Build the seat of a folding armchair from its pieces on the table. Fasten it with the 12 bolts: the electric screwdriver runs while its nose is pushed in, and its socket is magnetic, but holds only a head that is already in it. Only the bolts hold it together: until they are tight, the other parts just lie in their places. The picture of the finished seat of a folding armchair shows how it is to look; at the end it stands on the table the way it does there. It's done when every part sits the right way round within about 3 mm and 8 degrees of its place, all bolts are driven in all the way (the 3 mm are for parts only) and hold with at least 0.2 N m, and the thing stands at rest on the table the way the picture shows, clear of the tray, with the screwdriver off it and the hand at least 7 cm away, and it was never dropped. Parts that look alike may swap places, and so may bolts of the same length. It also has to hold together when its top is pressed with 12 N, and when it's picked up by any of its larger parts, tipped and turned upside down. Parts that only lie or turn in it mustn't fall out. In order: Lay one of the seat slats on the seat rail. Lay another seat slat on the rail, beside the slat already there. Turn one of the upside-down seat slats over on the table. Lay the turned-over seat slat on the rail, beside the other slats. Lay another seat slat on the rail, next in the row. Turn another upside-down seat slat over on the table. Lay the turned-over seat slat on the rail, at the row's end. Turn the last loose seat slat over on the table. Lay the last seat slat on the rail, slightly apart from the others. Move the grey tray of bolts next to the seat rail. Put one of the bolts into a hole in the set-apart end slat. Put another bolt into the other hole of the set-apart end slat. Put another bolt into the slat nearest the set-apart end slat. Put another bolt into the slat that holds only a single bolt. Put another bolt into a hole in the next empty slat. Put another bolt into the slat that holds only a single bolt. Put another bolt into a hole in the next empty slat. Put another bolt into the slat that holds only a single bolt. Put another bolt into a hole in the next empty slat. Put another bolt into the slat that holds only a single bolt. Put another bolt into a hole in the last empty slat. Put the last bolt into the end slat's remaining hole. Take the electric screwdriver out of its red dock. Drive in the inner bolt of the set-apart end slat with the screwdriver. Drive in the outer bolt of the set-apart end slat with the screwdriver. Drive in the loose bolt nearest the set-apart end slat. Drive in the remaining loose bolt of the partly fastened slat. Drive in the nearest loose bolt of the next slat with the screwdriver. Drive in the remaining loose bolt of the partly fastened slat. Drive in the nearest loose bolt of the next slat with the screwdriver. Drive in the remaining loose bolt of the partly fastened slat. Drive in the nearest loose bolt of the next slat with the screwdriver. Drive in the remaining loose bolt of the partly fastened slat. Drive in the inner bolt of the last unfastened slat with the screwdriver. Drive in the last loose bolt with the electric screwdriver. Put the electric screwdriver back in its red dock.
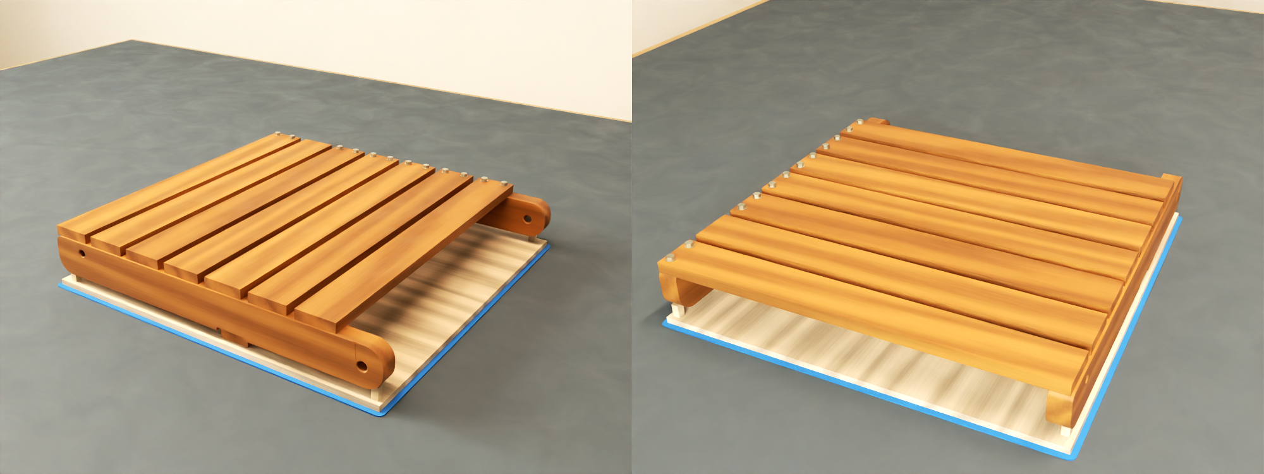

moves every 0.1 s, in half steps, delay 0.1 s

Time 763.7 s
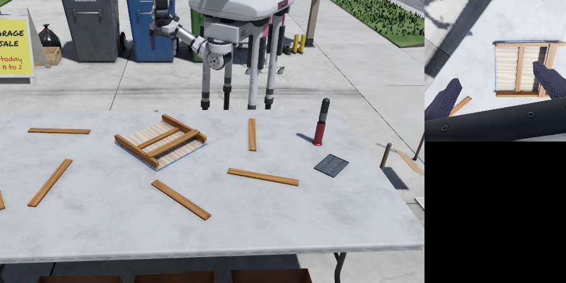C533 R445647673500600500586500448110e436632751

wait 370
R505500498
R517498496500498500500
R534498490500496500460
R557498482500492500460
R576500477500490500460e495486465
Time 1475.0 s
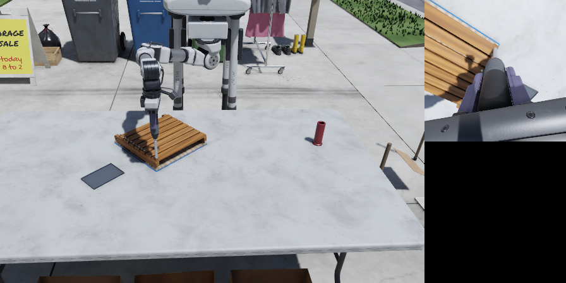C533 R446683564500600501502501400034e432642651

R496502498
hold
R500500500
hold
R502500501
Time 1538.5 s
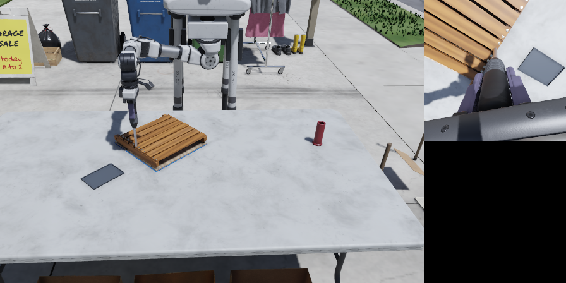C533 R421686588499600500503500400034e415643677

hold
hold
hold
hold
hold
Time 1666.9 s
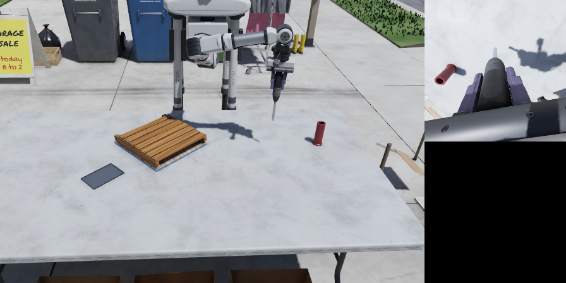C533 R578663614499600500402499522034e492626630

R603498518499536497500
R600502519498534499500
R599506516500534500500
R601508517500536500500
R603506518498536499500
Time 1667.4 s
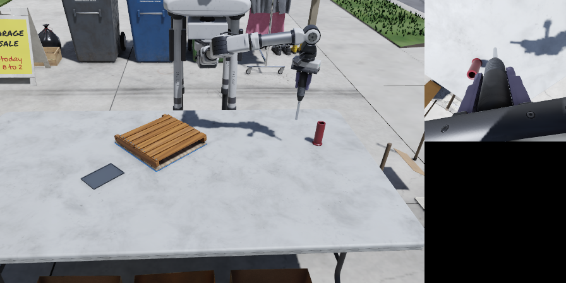C533 R605665619499600501415499552034e519625633

R601506517499534497500
R591508515499532497500
R577510512500528500500
R562508508500520500500
R539506505498512499500
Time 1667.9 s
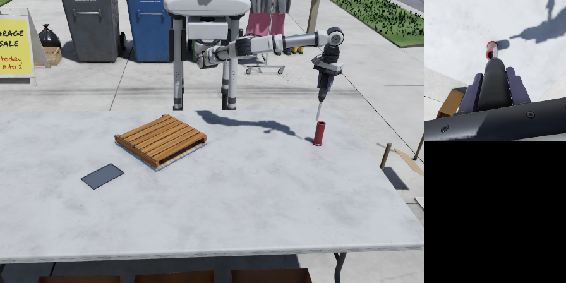C533 R628667623499600501432499573034e543629643

R519502501498506499500
hold
R502498501
hold
hold
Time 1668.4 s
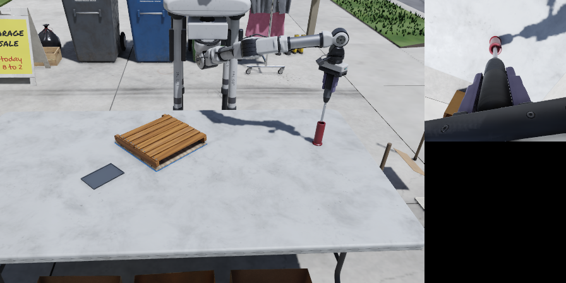C533 R631668623500600500434500575034e545630644

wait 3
R500502500
R502508501
R502520501
R501534503
R499552502
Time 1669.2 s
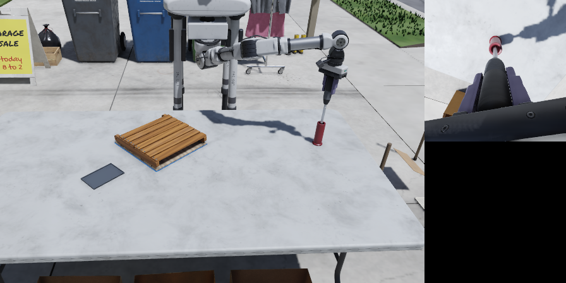C533 R631673623500600500434500575034e545631643

R499562502
R501566503
R501562503
R502554501
R503544499
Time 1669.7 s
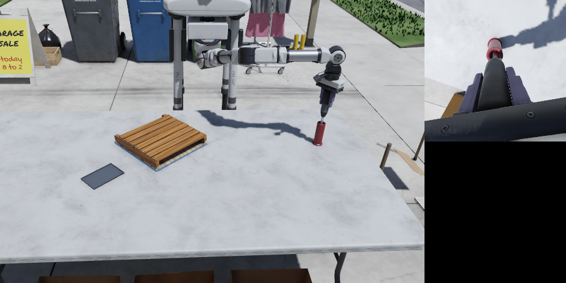C533 R632690624500600500434500575034e543638639

R500534500
R498526499
R498520499
R498514499
R498508499
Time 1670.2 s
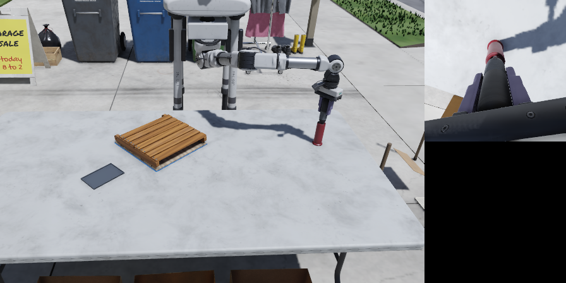C533 R632697624500600500434500575034e542641637

R498504499
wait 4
R500500500500500500522
hold
hold
hold
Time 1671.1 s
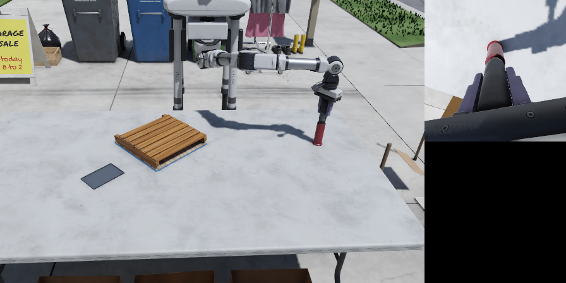C533 R631698623500600500434500575039e542641637

hold
R500494500
R500482500
R502466501
R502450501
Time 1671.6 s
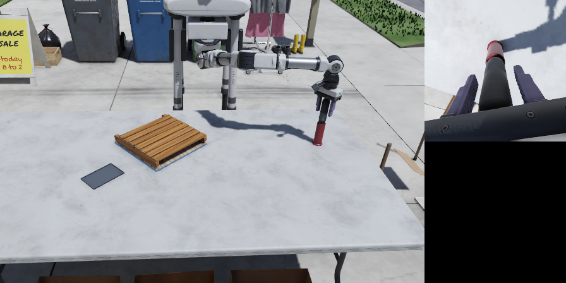C533 R631696623500600500434500575056e542641637

R502438501
R500430500
R499432502
R497440501
R497456501
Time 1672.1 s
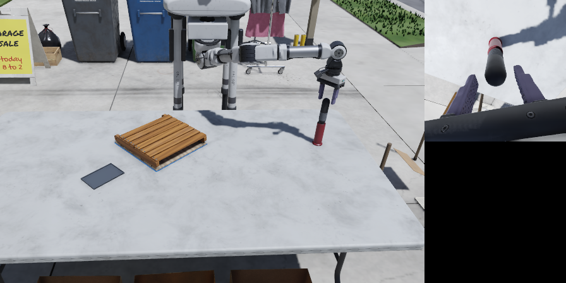C533 R631680624500600500434500575056e544634641

R500472500
R500486500
hold
hold
R500500500
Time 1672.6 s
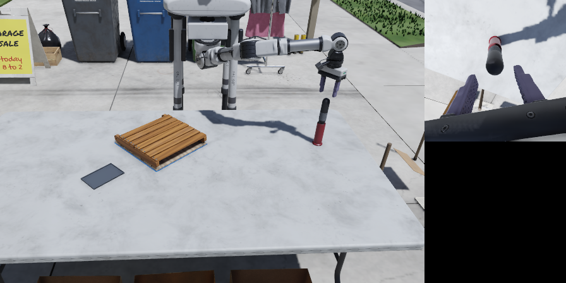C533 R631673624500600500434500575056e545631643

hold
hold
hold
hold
hold
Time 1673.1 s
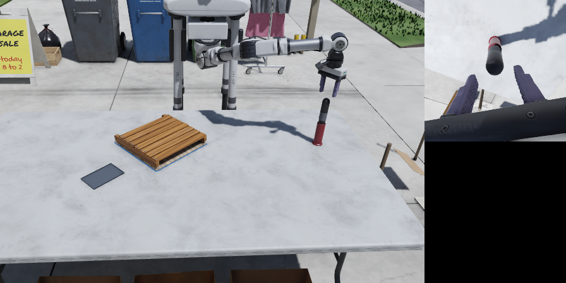C533 R631673624500600500434500575056e545631643

hold
hold
hold
hold
hold
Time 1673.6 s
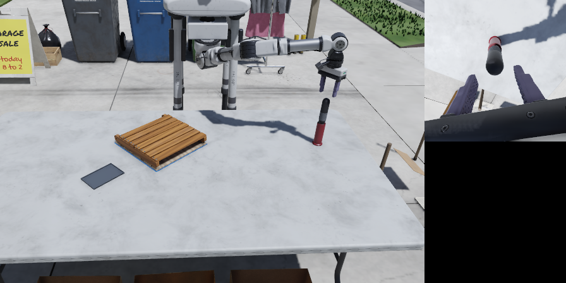C533 R631673624500600500434500575056e545631643

done
